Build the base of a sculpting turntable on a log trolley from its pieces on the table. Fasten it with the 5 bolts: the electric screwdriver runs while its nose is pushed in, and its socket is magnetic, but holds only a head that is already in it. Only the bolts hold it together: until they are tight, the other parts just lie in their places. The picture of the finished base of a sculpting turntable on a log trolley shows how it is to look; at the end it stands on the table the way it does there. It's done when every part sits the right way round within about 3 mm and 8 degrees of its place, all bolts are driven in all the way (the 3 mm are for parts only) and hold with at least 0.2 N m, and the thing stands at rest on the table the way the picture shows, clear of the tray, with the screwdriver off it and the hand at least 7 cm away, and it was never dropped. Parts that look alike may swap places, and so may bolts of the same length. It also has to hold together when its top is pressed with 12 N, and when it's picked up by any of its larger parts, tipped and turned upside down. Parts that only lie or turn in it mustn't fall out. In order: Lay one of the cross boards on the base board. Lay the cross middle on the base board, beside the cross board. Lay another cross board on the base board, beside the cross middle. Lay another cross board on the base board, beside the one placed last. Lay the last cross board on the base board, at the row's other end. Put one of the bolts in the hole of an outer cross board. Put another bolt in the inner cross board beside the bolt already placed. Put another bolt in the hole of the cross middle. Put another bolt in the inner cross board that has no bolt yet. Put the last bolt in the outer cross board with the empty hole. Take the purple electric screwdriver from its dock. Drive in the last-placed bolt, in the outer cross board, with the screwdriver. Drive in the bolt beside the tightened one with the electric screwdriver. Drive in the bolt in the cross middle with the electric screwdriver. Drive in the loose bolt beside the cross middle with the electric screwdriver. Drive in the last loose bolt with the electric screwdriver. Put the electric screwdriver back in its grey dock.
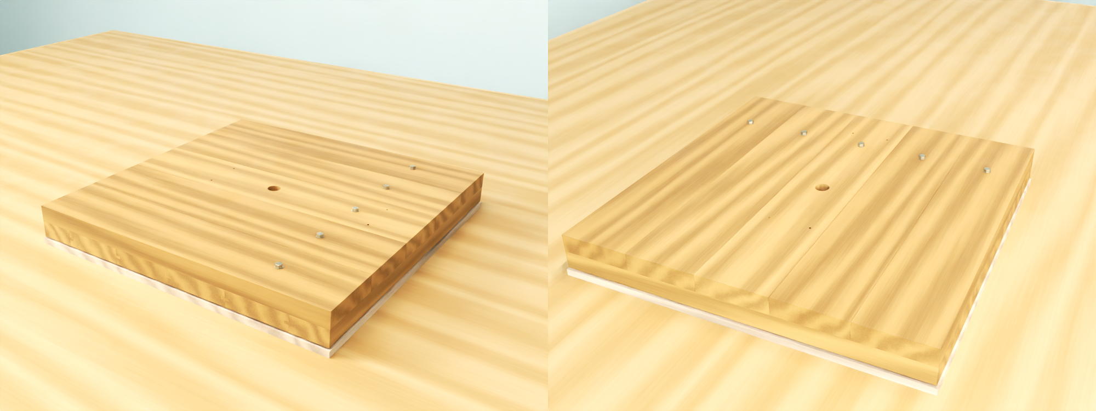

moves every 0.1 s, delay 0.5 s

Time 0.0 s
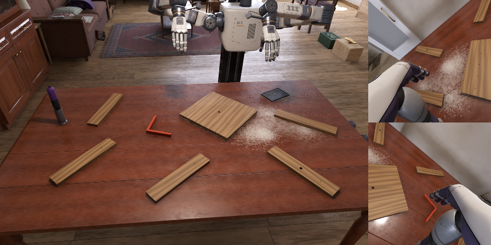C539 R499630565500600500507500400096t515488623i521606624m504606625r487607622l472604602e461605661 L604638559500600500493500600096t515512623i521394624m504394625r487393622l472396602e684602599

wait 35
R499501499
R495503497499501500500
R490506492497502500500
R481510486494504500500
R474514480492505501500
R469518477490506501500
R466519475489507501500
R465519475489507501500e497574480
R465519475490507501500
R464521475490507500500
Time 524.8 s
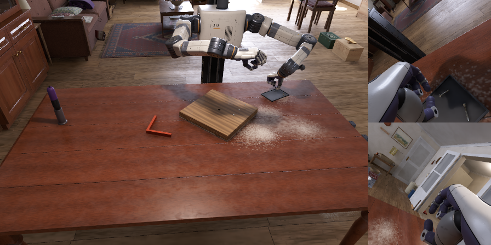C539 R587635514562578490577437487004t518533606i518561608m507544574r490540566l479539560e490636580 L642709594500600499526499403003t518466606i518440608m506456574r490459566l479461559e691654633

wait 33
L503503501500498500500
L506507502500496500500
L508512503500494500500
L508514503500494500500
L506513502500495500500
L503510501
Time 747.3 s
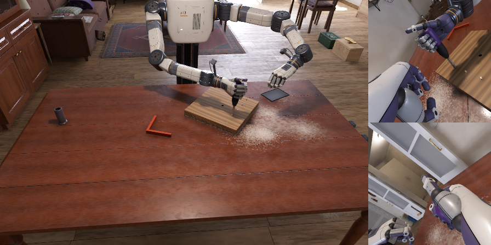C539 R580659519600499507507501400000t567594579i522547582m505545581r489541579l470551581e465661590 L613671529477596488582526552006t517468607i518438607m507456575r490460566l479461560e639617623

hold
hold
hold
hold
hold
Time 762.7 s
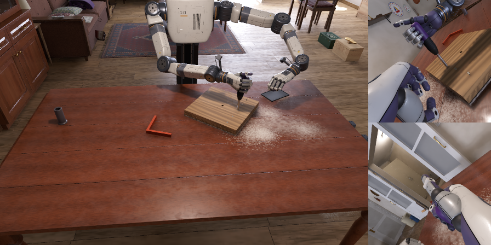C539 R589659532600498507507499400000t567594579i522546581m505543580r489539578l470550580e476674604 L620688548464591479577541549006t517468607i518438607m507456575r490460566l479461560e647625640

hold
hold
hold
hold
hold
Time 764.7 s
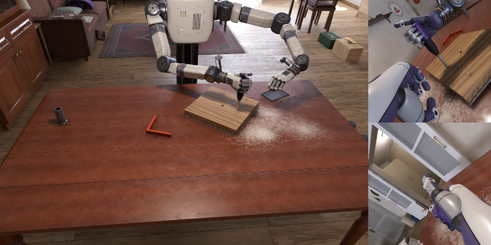C539 R589659532600498507507499400000t567594579i522546581m505543580r489539578l470550580e476674604 L620688548464591479577541549006t517468607i518438607m507456575r490460566l479461560e647625640

hold
hold
hold
R499507500
hold
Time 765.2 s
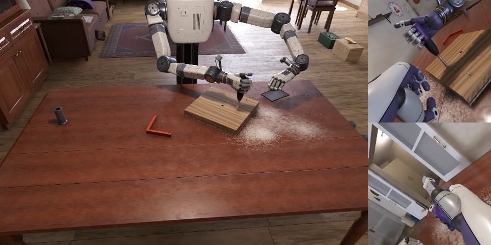C539 R589659532600498507507499400000t567594579i522546581m505543580r489539578l470550580e476674604 L620688548464591479577541549006t517468607i518438607m507456575r490460566l479461560e647625640

hold
R499507499
R499508499
hold
hold
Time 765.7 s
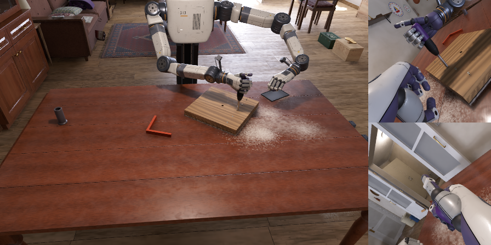C539 R589660532600498507507499400000t567594579i522546581m505543580r489539578l470550580e476674604 L620688548464591479577541549006t517468607i518438607m507456575r490460566l479461560e647625640

hold
hold
Rr500500495l501499499
Rm500500495
R500507500
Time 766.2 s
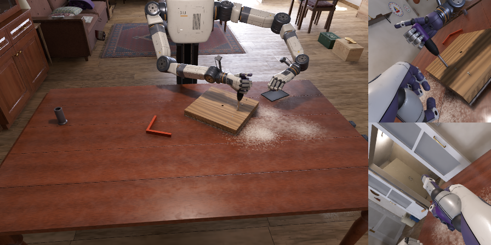C539 R589660532600498507507499400000t567594579i522546581m505543580r489539578l470550580e475674603 L620688548464591479577541549006t517468607i518438607m507456575r490460566l479461560e647625640

hold
hold
hold
hold
hold
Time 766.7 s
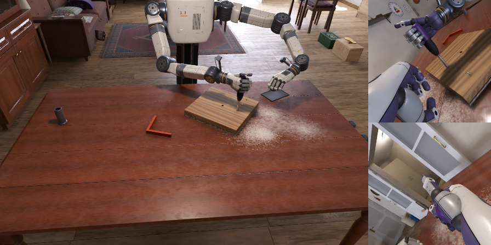C539 R588660532600498507507499400000t568594579i522545581m505543580r489538577l471550580e475674603 L620688548464591479577541549006t517468607i518438607m507456575r490460566l479461560e647625640

Re518512522
hold
hold
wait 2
R499505500
R499504500
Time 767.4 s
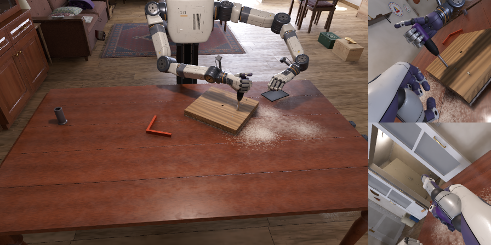C539 R588660532600498507507499400000t568594579i522545581m505543580r489538577l471550580e477675605 L620688548464591479577541549006t517468607i518438607m507456575r490460566l479461560e647625640

R499502500e495500496
R499500499
R499498499
R500497500e498498498
R501496501
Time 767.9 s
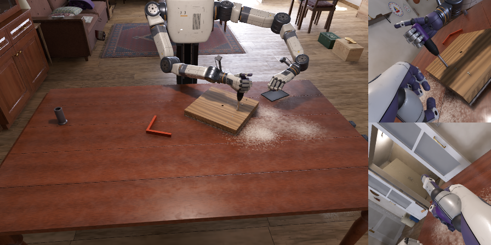C539 R589660532600498507507499400000t568594579i522545581m505543580r489538577l471550580e481676609 L620688548464591479577541549006t517468607i518438607m507456575r490460566l479461560e647625640

R500494500
R500491500l500499499e500499498
R500490501 L500499501
R500493501e499498498
R500494500
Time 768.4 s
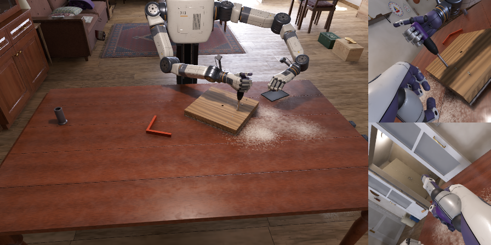C539 R588659532600498507507500400000t568594579i522545581m505543580r489538577l471550580e480676608 L620688548464591480577541549006t517468607i518438607m507456575r490460566l479461560e647625640

R500495499l500499499
R500497500e498499497
hold
hold
hold
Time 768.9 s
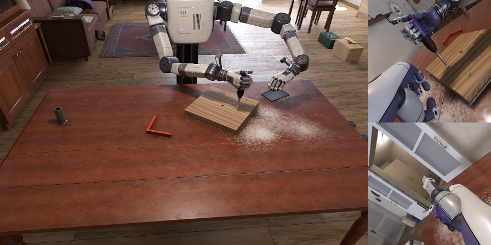C539 R589656532600497507507500400000t567594579i522545581m505543580r489538577l471549580e479676607 L620688548464591480577541549006t517468607i518438607m507456575r490460566l479461560e647625640

hold
hold
hold
hold
hold
